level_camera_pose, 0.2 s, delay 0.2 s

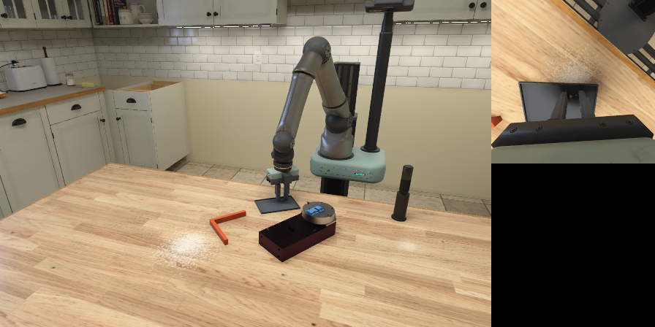R 128 592 1085, 0 100 0, 94 0 35, 22. Base. Camera 608, -1 38 92, 100 2 0
R532648521500600500594500535022 B500500500

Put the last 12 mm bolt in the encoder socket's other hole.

R532646521500600500591500541022
